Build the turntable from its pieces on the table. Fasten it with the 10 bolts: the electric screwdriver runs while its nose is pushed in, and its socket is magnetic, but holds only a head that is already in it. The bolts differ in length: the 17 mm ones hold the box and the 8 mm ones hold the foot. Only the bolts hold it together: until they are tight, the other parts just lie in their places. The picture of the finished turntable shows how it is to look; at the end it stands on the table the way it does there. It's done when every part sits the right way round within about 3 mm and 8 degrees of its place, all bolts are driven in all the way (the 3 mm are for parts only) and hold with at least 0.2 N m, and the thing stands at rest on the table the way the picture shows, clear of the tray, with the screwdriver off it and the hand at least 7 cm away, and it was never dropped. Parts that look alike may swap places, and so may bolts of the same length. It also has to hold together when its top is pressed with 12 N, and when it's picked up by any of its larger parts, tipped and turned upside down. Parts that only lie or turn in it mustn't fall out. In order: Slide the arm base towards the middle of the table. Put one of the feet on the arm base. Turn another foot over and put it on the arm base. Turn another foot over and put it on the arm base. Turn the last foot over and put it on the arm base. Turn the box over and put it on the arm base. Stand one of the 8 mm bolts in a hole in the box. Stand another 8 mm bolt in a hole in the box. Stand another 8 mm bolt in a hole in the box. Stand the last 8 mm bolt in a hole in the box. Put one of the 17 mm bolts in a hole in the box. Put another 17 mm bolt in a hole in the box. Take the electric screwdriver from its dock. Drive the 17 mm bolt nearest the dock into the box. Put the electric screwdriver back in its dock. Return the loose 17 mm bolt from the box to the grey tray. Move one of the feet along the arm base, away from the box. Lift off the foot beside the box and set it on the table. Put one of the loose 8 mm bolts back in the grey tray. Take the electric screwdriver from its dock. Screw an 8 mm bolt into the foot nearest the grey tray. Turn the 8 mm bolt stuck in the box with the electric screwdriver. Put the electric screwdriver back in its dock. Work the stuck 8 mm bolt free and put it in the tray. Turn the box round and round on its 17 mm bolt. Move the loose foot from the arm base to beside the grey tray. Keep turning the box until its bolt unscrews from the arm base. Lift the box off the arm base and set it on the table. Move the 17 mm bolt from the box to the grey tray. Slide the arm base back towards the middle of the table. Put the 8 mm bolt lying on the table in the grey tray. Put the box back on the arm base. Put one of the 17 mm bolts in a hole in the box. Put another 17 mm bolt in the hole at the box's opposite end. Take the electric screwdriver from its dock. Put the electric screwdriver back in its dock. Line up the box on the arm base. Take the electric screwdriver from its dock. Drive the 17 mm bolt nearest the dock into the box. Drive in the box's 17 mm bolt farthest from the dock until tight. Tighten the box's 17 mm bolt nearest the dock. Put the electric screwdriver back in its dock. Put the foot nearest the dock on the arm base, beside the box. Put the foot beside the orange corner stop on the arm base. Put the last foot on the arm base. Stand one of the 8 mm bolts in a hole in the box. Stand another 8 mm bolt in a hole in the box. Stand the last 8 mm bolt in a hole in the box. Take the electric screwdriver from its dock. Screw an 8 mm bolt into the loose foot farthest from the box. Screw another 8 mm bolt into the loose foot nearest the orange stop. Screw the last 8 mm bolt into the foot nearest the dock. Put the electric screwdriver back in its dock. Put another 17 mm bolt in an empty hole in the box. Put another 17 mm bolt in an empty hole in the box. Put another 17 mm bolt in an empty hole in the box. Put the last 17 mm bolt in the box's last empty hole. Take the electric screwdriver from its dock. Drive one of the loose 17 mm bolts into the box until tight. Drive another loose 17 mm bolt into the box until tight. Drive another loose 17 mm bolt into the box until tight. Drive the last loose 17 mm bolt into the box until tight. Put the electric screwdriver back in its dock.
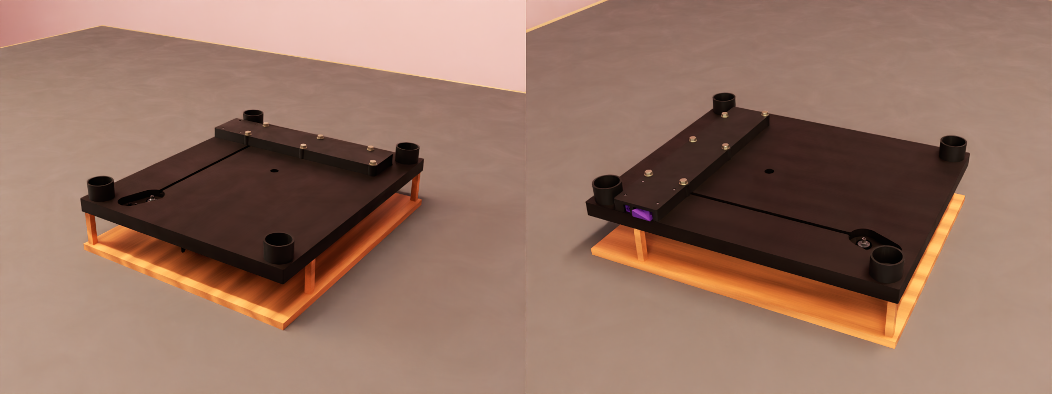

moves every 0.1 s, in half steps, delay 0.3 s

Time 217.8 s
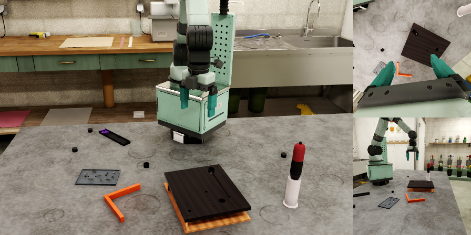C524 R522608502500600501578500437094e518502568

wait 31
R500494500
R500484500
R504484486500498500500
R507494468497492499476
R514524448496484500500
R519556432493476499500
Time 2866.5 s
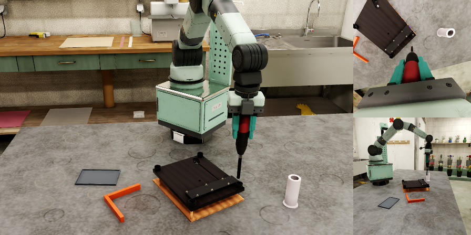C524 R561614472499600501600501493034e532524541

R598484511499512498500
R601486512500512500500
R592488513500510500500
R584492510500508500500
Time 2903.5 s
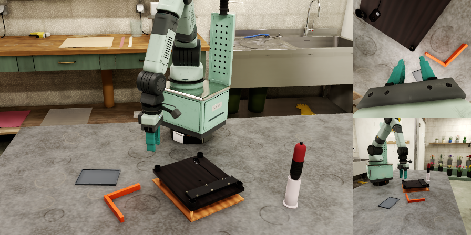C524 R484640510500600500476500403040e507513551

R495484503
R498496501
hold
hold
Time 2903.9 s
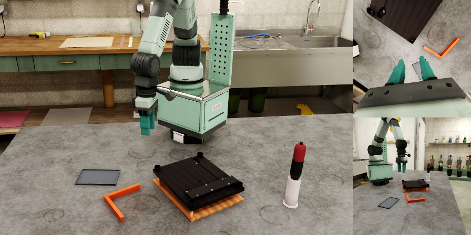C524 R481630511500600501476501403040e507509557

hold
hold
hold
hold
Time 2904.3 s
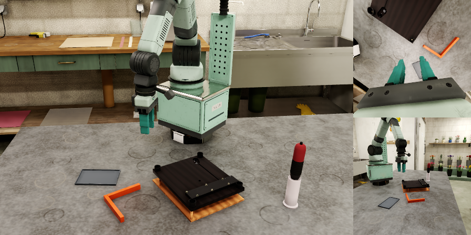C524 R480630511500600501476501403040e507509557

hold
hold
hold
hold
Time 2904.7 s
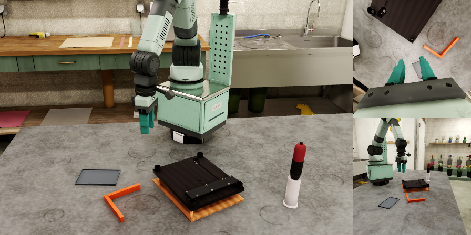C524 R480630511500600501476501403040e507509557

done
